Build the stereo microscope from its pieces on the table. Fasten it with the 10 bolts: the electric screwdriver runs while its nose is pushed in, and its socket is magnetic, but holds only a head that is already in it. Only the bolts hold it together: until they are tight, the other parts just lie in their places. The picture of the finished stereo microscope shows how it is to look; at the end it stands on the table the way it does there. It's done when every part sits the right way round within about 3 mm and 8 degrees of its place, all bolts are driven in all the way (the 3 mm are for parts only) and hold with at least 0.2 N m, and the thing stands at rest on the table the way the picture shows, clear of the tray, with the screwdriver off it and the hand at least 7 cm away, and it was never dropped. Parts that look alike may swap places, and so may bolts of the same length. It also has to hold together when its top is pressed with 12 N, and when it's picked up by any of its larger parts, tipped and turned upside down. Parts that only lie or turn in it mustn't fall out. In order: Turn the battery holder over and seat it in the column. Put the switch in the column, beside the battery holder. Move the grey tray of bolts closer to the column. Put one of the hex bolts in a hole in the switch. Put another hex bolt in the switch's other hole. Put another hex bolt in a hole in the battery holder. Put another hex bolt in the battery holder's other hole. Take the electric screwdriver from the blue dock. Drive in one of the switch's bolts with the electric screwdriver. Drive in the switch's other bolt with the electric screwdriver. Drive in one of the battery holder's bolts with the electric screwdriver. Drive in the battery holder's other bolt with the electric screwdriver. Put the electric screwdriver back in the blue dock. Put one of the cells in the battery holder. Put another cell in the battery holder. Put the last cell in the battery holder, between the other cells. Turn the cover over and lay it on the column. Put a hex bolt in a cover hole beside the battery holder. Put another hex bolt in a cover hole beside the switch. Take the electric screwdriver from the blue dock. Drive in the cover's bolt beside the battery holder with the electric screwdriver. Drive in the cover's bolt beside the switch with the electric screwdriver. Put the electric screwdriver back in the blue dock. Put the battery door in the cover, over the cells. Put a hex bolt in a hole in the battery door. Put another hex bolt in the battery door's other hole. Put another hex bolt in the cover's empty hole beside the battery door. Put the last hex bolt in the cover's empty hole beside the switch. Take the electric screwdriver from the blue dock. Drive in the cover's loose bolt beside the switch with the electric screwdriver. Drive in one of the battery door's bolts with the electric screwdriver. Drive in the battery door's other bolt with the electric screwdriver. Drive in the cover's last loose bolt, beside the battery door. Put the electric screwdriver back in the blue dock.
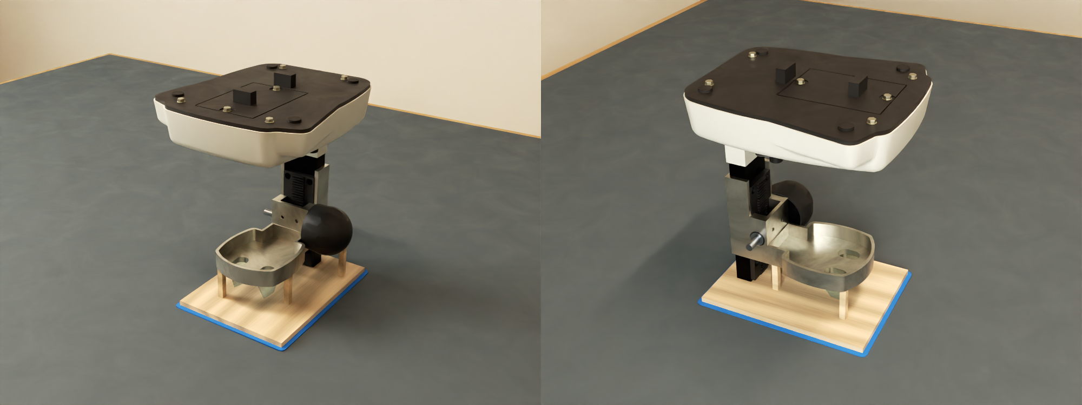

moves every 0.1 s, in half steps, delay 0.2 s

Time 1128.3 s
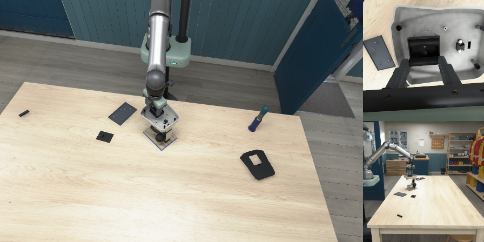C555 R485704404496599513572512431051e487606478

R500504500493500492500
R502504499492500491500
R502504499491500493500
R502504499492500495500
R502506499495498496500
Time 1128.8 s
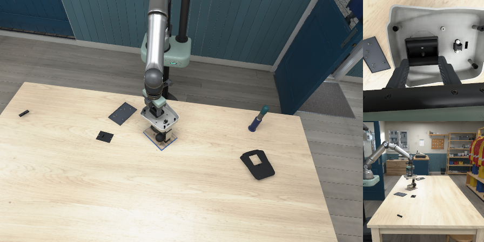C555 R485705404501600508572504431051e485604479

R502506499498498497500
R500506500
R500504500499500498500
R500504500
hold
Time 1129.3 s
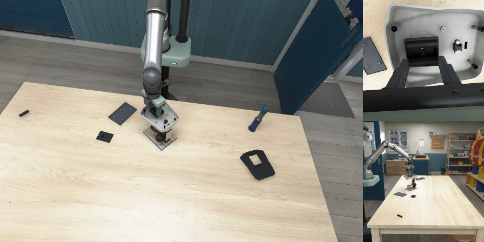C555 R485707404504600504573500431051e484603481

hold
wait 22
R500500500500500500509
hold
hold
hold
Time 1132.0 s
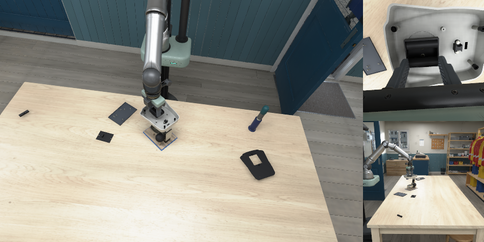C555 R485707404504600504573500431059e484603481

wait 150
R500496500
R500488500
R500480500
R500474500
R500468500
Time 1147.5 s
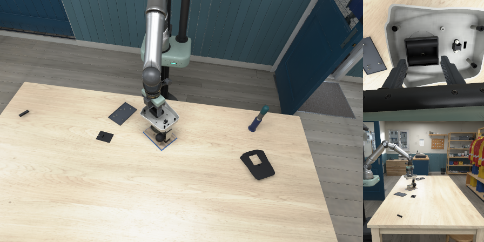C555 R485705404504600504573500431060e484602482

R502462499
R502460499
R500472500
R500484500
hold
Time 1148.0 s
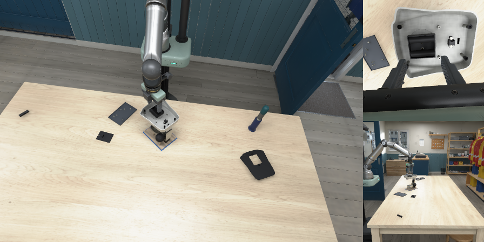C555 R486696404504600504573500431060e484600484

hold
R500500500
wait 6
B500497500
B500490500
B500479500
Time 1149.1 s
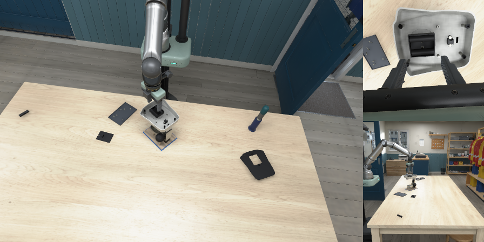C555 R486694404504600504573500431060e484599485

B500467500
B499456500
B499448500
B500443500
B499439500
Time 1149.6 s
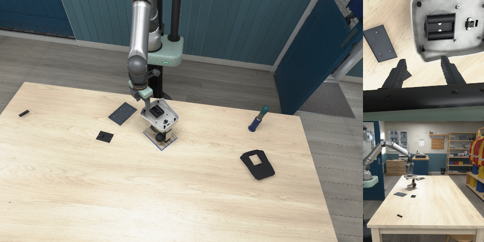C555 R469694406504600504573500431060e470599486

B499436500
B500435500
B499437500
B499442500
B500448500
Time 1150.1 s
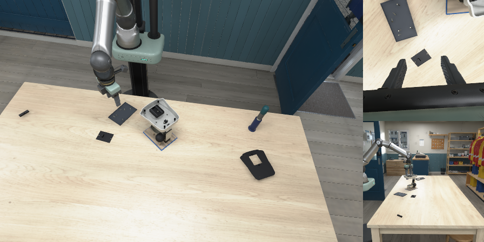C555 R431695408505600504572500431060e429599489

B499455500
B499464500
B500474500
B500485500
hold
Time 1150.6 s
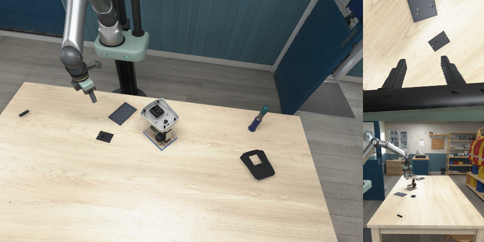C555 R409694410505600504572499431060e408599491

hold
hold
hold
hold
hold
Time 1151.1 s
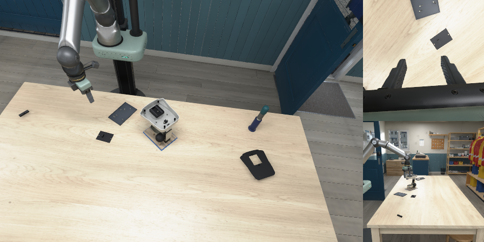C555 R407694410504600504573500431060e405599491

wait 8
R497502499
R493504500500502500500
R476512503500510500500
R456524505501520502508
R436534506501526502500
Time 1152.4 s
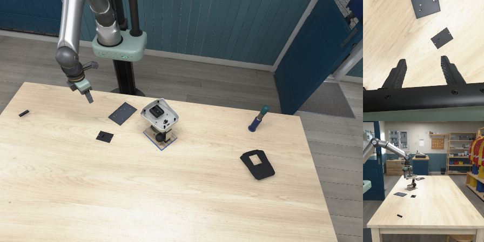C555 R404696411504600504570500429060e404599491

R425538507501530502500
R417542510500534500500
R417544510498534501500
R415544509499534503500
R415544509501536502500
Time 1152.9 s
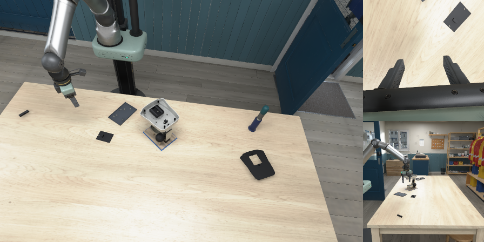C555 R386705412505600503549501413068e399602488

R414546507501536502500
R411546507501536502500
R410544509501536502500
R408546510499536503500
R408546510499536503500
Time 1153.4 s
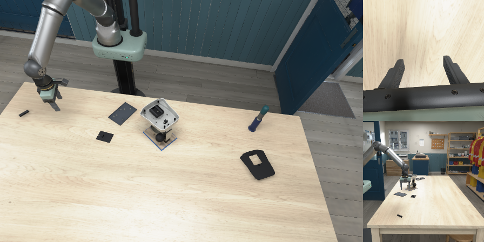C555 R360719415504600503513502401068e389610481

R411548511499536503500
R413546510498534501500
R412544508498534501500
R414544507499536503500
R416544508501536502500
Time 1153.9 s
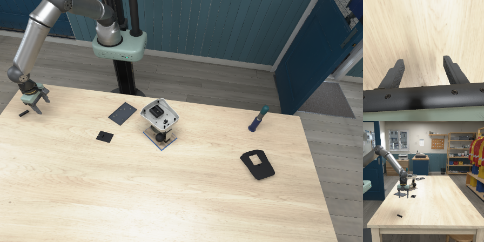C555 R335732418503600501479502402068e377621475

R415542509498534501500
R415542509498534501500
R419542509499532503500
R428540508499528503500
R448530506498522501500
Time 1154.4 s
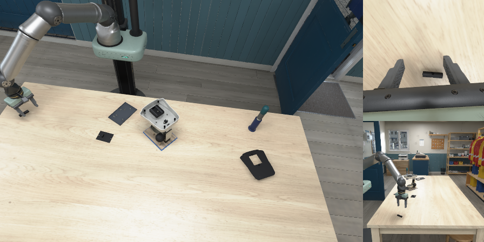C555 R314743419502600500451501413068e367632472

R467516503500514500500
R487506501500506500500
R496502500
hold
R500500500
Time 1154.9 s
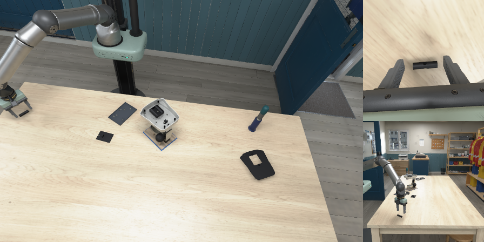C555 R303748420502600500439501421068e359642471

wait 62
R500500500500500500460
R500502500502500503460
R498504501508500509461
R497510502517500520500
R495516503527500533500
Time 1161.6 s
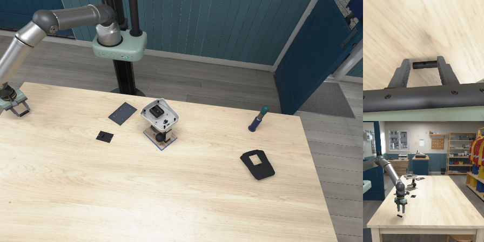C555 R303749420501600500439501421032e360642471

R495518503533500541500
R495516503534500542500
R496510500527500533500
R497506499515500521500
R497506502507500512500
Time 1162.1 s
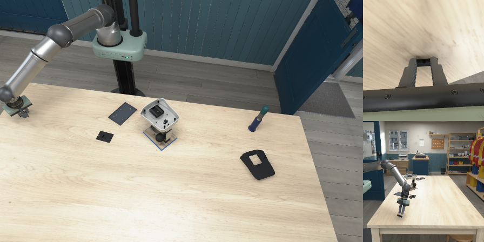C555 R302753421472593524438502421023e376654461

R497508502
R495508503500500500500
R494506506498500497500
R494502506493500492500
R492500507489500486500
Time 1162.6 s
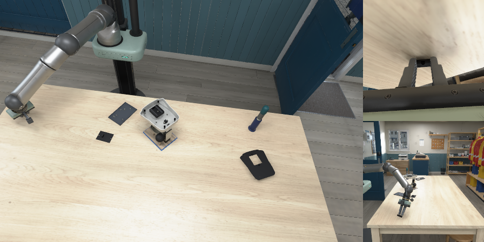C555 R301755422463588531438501421023e379660459

R489500509487500482500
R489500509484500481500
R488500512483500480500
R487502513482500478500
R488502512485500479500
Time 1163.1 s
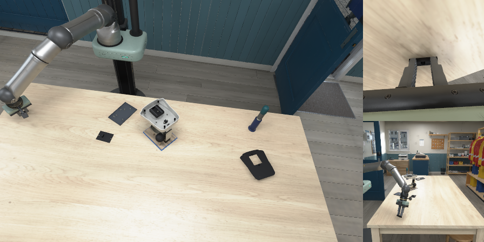C555 R299754424474594521438501421024e372653462

R488504512485500479500
R487504510483500480500
R487504510483500480500
R492504507488500484500
R494504506492500491500
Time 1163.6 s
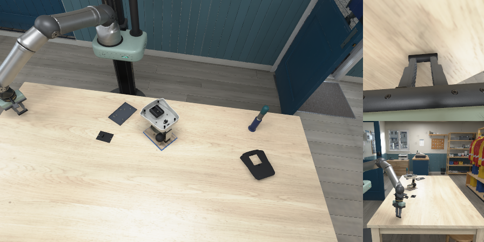C555 R295753427495600505439501421023e356646472

R499502503497500495500
hold
R502496499
R500492500500500500540
R506486494500500500540
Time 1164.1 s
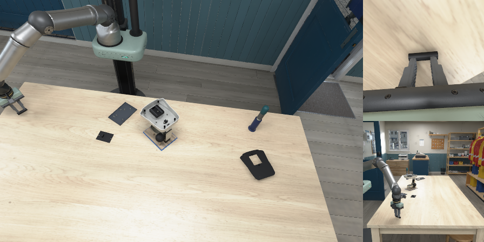C555 R294753428502600500439501421024e352645474

R517482485500500500536
R523480479
R524482481
R518490487
R509496492
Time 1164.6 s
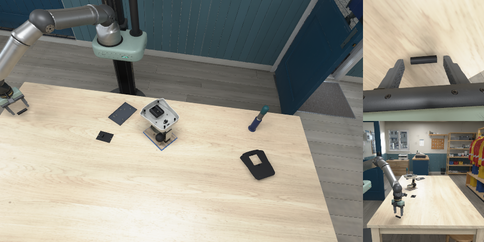C555 R298749425502600500439501421068e356642473

hold
hold
hold
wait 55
R500500500501500502500
R498502501504500507500
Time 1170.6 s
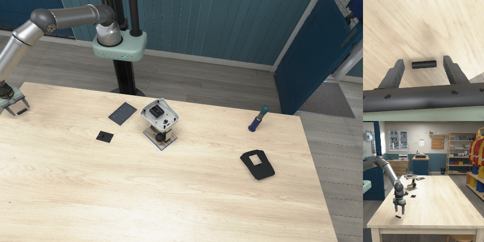C555 R299748423502600500439501421068e357642473

R498506504512500516500
R495508508523500526500
R492512507530500535500
R489512509534500542500
R489512509534500542500
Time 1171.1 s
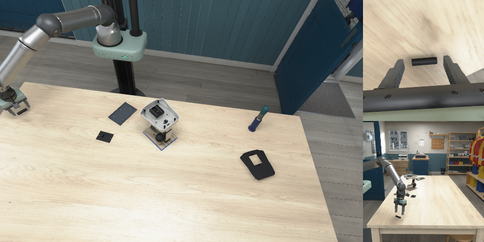C555 R298749424487598512438501421068e363644469

R490510506530500538500
R493506504521500527500
R498502501512498516500
R498500501
R500502500503500501500
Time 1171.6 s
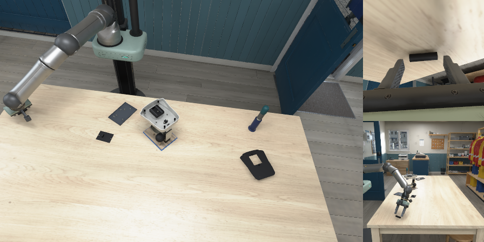C555 R296752426456582536438501421068e380662459

hold
hold
hold
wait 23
R498500501500500500497
R498502501
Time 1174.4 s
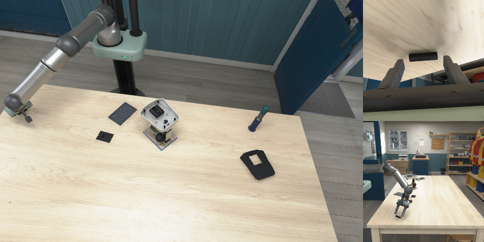C555 R296752426456582537438502421068e380662459

R501504502500500500497
R501508502
R500512500
R500510500
R500506500
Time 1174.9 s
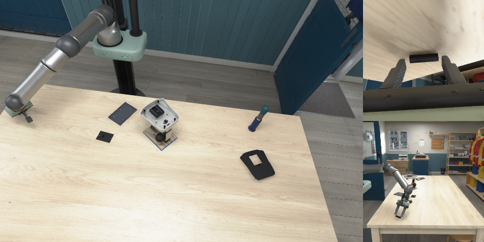C555 R296754426456582537438502421063e380664459

hold
hold
R500500500500500500497
hold
hold
R500500500500500500497
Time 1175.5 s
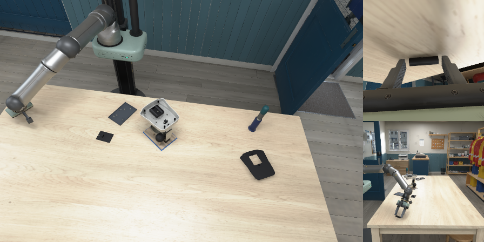C555 R296755426456582537438502421060e380664459

hold
R500500500500500500497
hold
R500500500500500500497
hold
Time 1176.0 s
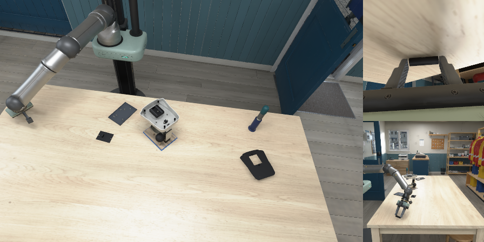C555 R296755426456582537438502421054e380664459

R502500499500500500497
hold
R500500500
hold
hold
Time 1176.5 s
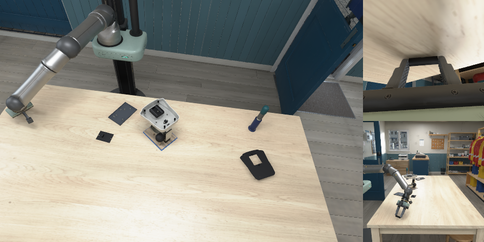C555 R296755426456582537438502421051e380664459

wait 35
R500498500
R500492500
R500484500
R506474499501494497500
R513462499505488492500
R533450497511474487500
R552442494517460478500
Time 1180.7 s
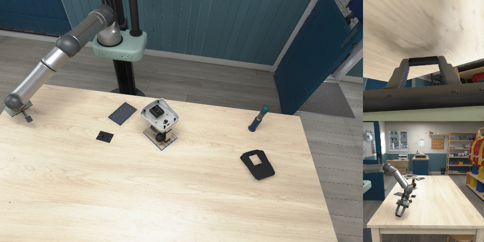C555 R296751426456582536440503420051e381661459

R572442492519452473500
R579450492519448470500
R587456490519446470500
R593458491520444472500
R595460492520442472500
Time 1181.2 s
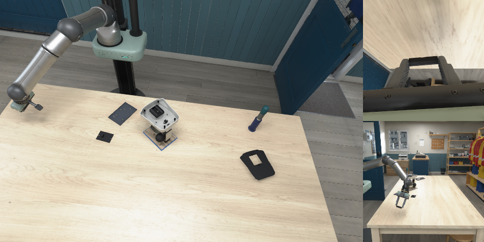C555 R314736425461587532482527405051e391637464

R597460491519442473500
R597462491517442474500
R599464490516440472500
R598464488514440473500
R598466488513440476500
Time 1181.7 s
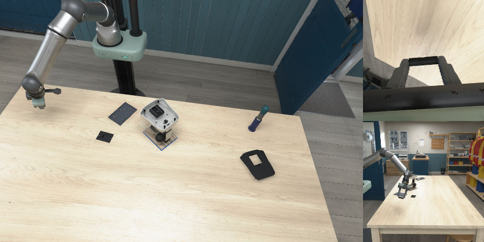C555 R341725422468591527543540419051e398619473

R601468489513440476500
R599470490512440477500
R596470489510440478500
R594472490511438479500
R594472490509438480500
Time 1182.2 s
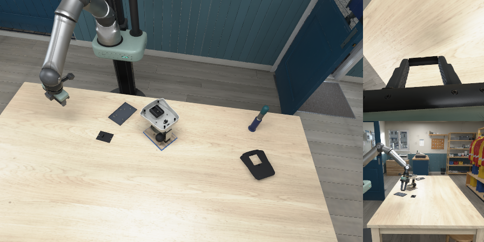C555 R365716420474594522584533458051e401610479

R596470489508440482500
R599472490506438483500
R601474489505436481500
R603476490505436481500
R602476488504436484500
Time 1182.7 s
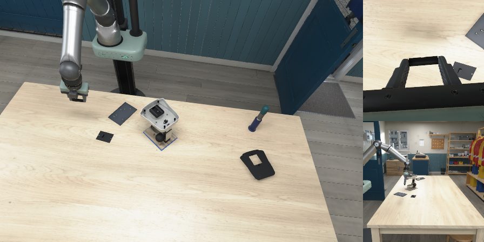C555 R394707417480597515596516523051e404604486

R602478488501436486500
R599478490501436486500
R600478492501436486500
R600480492500436488500
R600480492498436489500
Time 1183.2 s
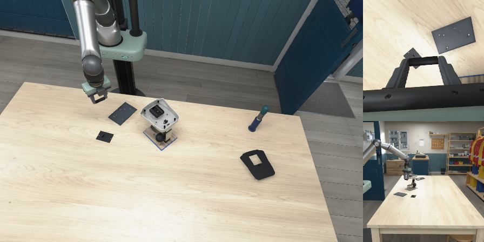C555 R420701414487599508570503571051e407603487

R601482489496436489500
R600482487496436489500
R602482488495436491500
R603486490493434492500
R603488490493434492500
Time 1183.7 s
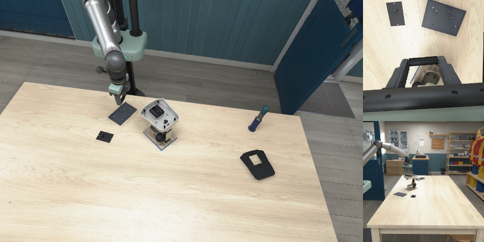C555 R448696411495600501515500599051e412605485

R599494490491436493500
R599500490491438493500
R590510491490442494500
R574524491491448496500
R551530495493462497500
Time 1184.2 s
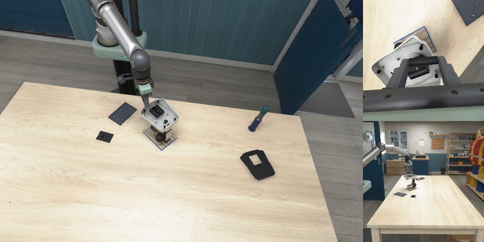C555 R476694408503600493454507589051e420612480

R526532496496478498500
R509524499
R503514501497498499500
hold
hold
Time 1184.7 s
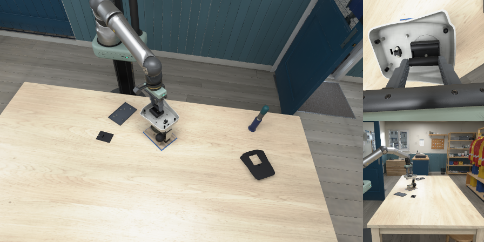C555 R488701406507599490430512570051e425619477

R499500498
hold
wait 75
R500502500
R500504500
R498508501
